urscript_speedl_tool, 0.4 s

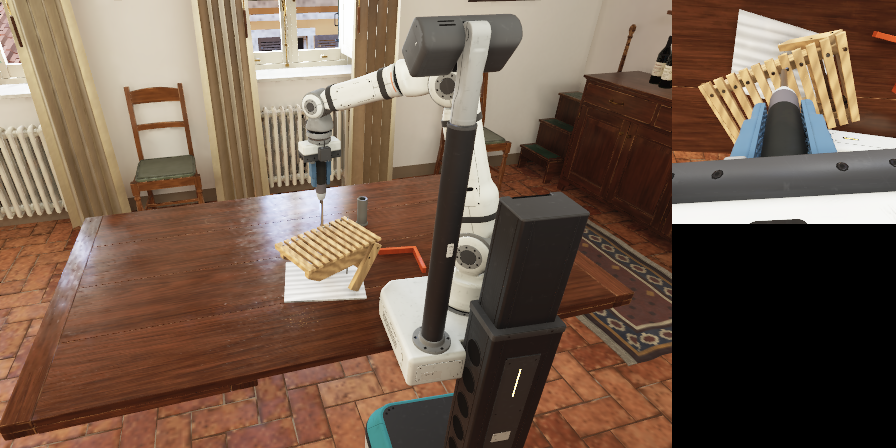R -46 545 1178, 0 100 0, 91 0 41, 31. Base. Camera 874, 0 50 86, 100 0 0

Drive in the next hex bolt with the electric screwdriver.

speedl(in_tool([0.001, 0.016, 0.001, 0.00, 0.00, 0.26]), a=5)
rq_move(254)
set_base([0.000, 0.000, 0.000])
